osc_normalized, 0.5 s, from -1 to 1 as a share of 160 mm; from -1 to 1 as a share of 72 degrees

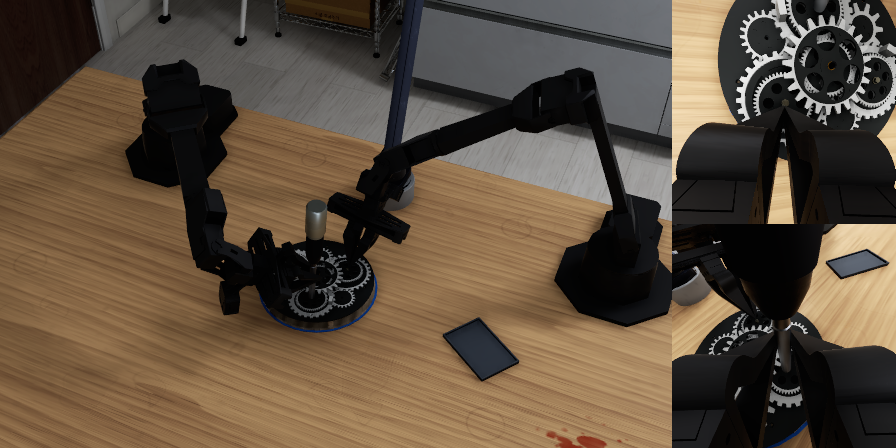R 345 -4 89, -59 59 -55, 75 66 -9, 11. L 241 24 43, 37 -17 -91, -5 -99 16, 0. Camera 1323 502 1231, -66 -31 -68, -41 91 -1

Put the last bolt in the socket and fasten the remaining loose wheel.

[-0.008, -0.006, 0.003, 0.000, -0.008, 0.211, 0.99, 0.000, 0.000, 0.000, 0.000, 0.000, 0.000, 1.00]
